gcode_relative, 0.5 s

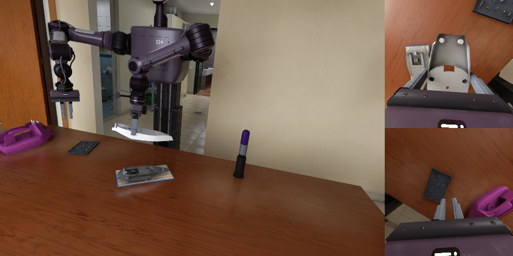R 405 -301 172, 0 0 -100, 70 -71 0, 15. L 367 21 150, 15 -5 -99, -86 -50 -10, 103. Base. Camera 1186 501 493, -92 -23 -32, -27 96 8

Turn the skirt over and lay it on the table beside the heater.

T2 G91 G1 X-17.8 Y0.2 Z-83.1 A3.1 B7.7 C7.3 S92.7
